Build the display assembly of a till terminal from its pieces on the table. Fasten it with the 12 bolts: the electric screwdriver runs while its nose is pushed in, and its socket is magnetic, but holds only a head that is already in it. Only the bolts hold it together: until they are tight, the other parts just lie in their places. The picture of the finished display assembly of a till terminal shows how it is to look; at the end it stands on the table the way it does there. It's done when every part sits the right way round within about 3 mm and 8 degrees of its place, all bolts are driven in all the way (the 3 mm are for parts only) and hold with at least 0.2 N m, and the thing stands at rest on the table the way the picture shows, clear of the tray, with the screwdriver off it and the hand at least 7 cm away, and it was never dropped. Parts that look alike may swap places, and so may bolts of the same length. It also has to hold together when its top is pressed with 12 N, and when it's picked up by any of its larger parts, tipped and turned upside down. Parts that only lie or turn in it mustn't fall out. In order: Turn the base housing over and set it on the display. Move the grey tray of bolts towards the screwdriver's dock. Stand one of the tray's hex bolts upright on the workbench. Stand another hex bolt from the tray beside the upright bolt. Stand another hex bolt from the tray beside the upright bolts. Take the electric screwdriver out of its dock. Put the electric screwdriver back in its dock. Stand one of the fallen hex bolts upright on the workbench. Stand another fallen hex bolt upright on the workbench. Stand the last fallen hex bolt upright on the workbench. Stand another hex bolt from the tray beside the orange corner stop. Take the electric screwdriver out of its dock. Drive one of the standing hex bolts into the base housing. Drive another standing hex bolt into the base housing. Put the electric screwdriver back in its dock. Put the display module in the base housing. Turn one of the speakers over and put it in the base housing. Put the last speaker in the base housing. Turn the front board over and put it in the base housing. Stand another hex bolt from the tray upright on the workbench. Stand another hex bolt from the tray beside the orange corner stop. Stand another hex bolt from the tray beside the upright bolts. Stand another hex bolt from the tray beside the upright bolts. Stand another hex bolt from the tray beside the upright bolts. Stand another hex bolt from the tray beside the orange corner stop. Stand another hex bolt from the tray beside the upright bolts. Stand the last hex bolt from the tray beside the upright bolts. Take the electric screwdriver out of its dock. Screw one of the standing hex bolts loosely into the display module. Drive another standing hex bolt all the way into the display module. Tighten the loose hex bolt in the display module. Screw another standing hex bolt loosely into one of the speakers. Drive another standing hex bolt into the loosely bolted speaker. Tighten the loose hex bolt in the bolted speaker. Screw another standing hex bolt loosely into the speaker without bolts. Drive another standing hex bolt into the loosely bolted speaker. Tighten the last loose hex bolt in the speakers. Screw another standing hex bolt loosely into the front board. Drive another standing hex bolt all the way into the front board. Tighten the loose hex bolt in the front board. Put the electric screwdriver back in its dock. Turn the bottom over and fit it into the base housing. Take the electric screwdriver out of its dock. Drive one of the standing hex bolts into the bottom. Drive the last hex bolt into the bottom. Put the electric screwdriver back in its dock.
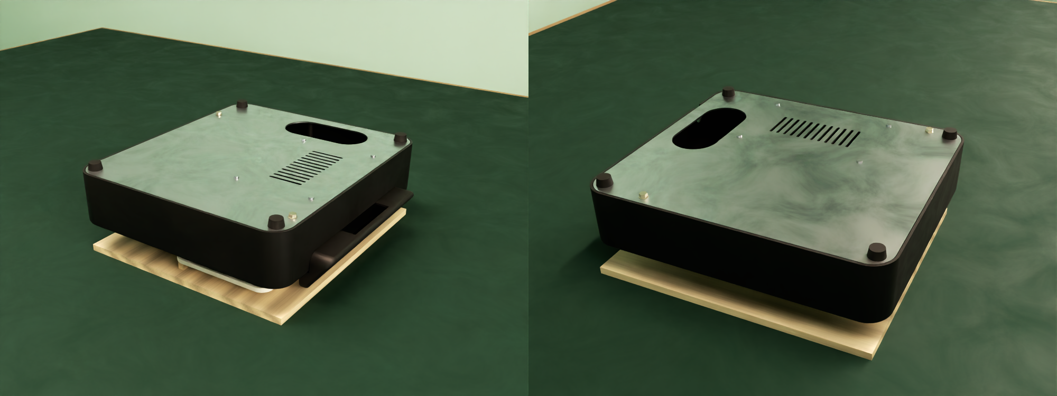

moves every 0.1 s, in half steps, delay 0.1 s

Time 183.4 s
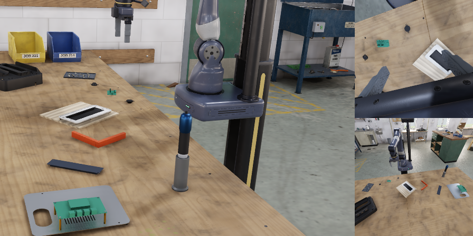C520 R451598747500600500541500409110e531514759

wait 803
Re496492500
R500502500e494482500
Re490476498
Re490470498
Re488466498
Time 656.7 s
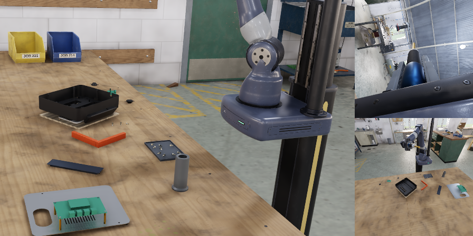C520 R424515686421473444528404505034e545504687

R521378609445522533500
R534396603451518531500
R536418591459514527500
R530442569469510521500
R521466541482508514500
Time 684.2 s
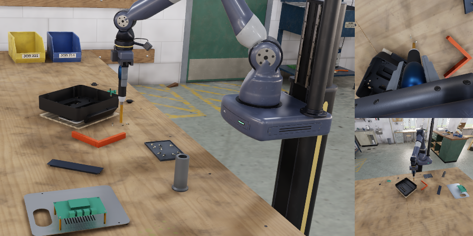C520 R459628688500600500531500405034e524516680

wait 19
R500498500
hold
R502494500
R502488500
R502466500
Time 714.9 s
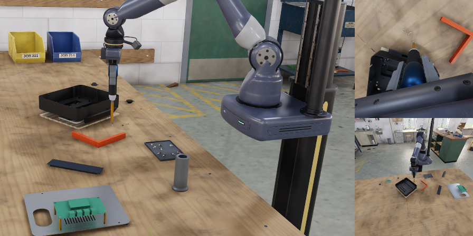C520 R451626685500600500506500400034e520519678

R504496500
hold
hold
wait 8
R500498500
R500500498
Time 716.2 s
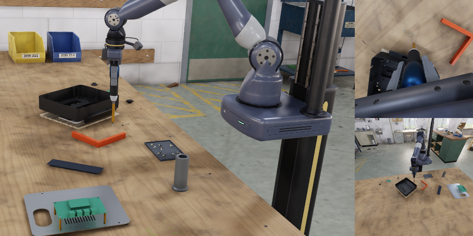C520 R452627684501600501506500400034e520519678

R500502498
hold
hold
R502498500
R502500500
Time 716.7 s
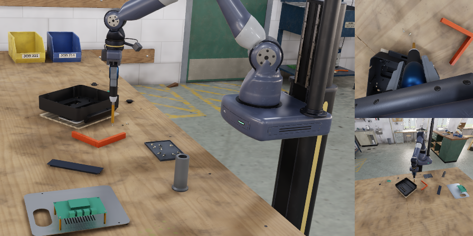C520 R452627684501600501506500400034e520519678

hold
hold
hold
hold
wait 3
R502500500
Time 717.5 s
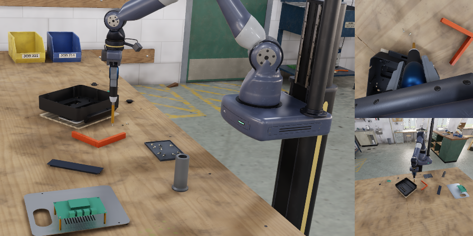C520 R452627684500600501506501400034e520519678

hold
hold
hold
hold
hold
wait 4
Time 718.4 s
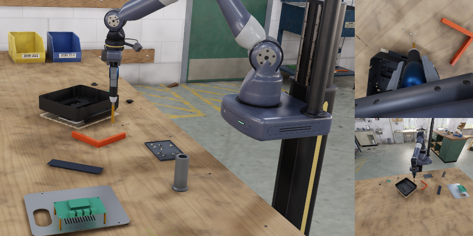C520 R452627684500600501506501400034e520519678

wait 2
R502500502
R502498502
R500496502
hold
R500494500498494502500
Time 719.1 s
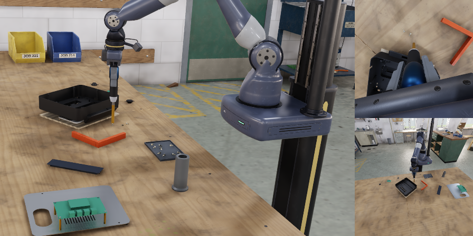C520 R452627684501600501506501400034e520519678

R502492500500482502500
R502492500500476500500
hold
R502498500500496500500
R504500500
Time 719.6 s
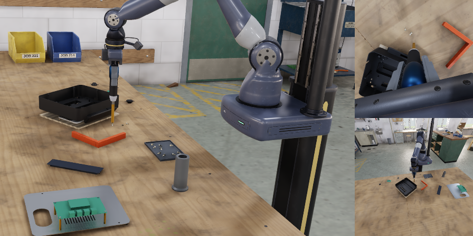C520 R452627684500600500518500402034e520519678

R502500500
R502500500
R502500500
R502500500
R500500500
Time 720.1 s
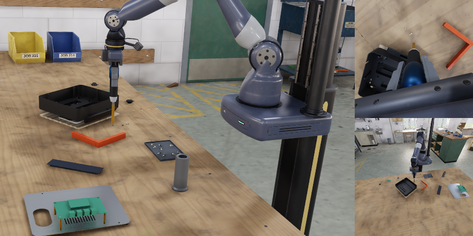C520 R452627684500600500518500402034e520519678

hold
hold
hold
hold
hold
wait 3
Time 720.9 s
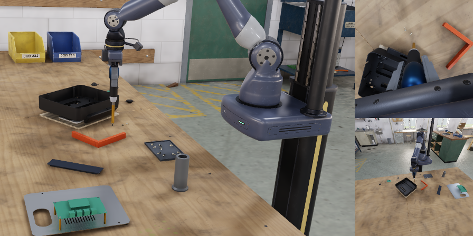C520 R452627684501600500518500402034e520520678

hold
hold
hold
hold
hold
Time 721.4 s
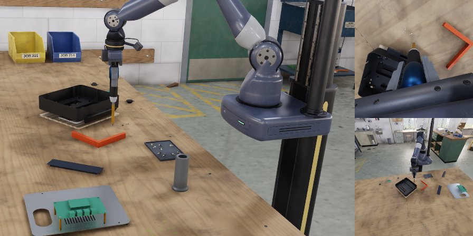C520 R452628684501600500518500402034e520520678

hold
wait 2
R500500500
hold
R498498500
hold
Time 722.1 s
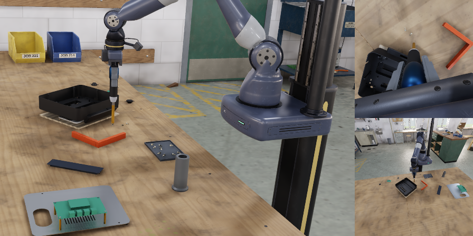C520 R452628684501600500518500402034e520520678

R500498500
R502496500
R502494500500490502500
R504494500500476500500
R504494500500478500500
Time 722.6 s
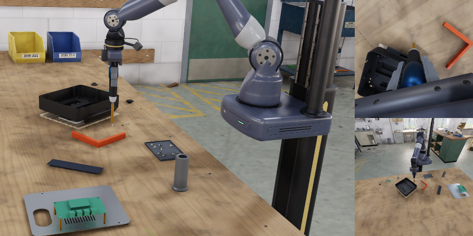C520 R451627684500600500521500402034e520519678

R502496500
R502498500
hold
R502498500
R502498500
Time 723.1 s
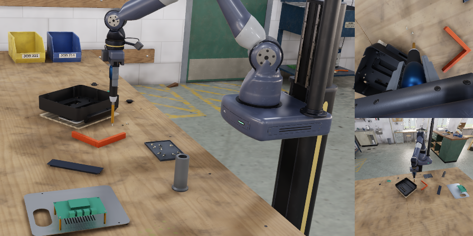C520 R452627684500600500531500405034e520519678

R502500500
hold
hold
hold
hold
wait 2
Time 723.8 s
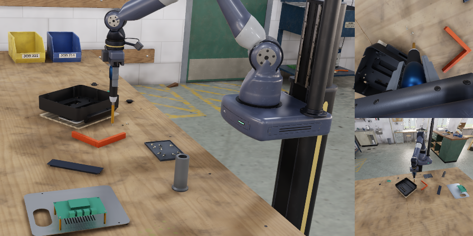C520 R452627684500600501531501405034e520519678

hold
R500500502
hold
hold
hold
